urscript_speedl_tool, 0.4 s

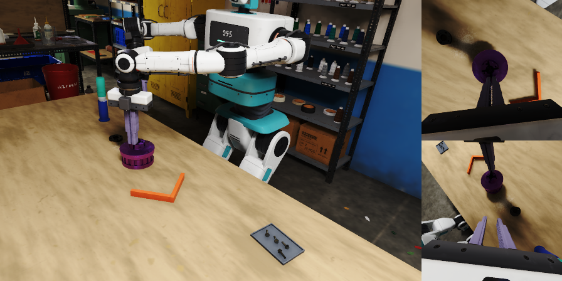R -253 397 1161, 17 89 -42, -97 23 9, 29. L -228 477 906, 0 100 0, 98 0 -22, 4. Base. Camera 1337, 3 46 89, 100 -6 0

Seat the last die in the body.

speedl(in_tool([0.000, 0.000, 0.000, 0.00, 0.00, 0.00]), a=5) # right
rq_move(197) # right
speedl(in_tool([-0.016, 0.001, 0.012, 0.00, 0.00, 0.00]), a=5) # left
rq_move(254) # left
set_base([0.000, 0.000, 0.000])
